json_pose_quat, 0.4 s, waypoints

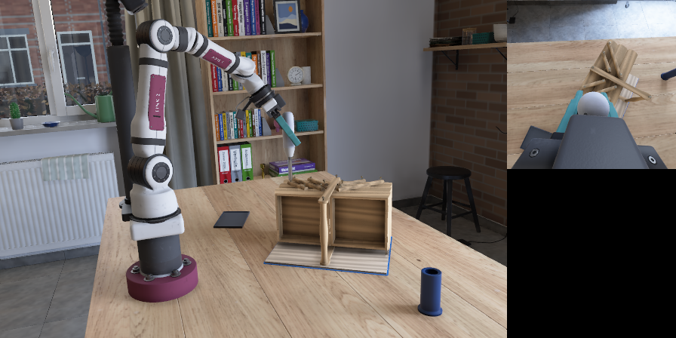R 407 145 298, 54 -9 -83, -17 -99 0, 34. Camera -18 -1036 523, 24 94 -23, 96 -26 -6
{"arm": {"position": [0.407, 0.145, 0.298], "rotation": [0.024, 0.954, -0.083, 0.287], "gripper": 0.034}}

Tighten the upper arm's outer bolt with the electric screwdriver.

{"arm": {"position": [0.408, 0.146, 0.295], "rotation": [0.026, 0.955, -0.086, 0.283], "gripper": 0.001}}
